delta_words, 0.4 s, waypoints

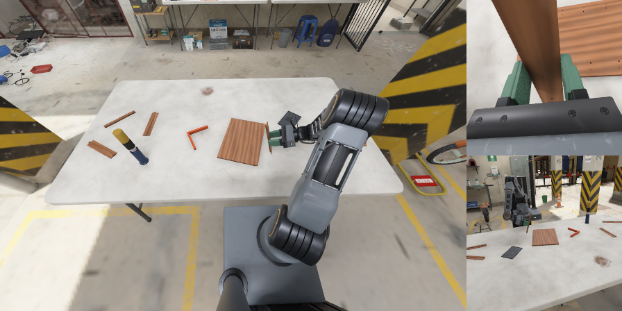R 187 586 484, -90 40 14, 15 1 99, 42. Base. Camera 710, 0 83 55, 100 0 0

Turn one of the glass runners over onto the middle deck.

R left 49 down 8 away 21 tipnear 5 cw 2 tipright 25 close 8
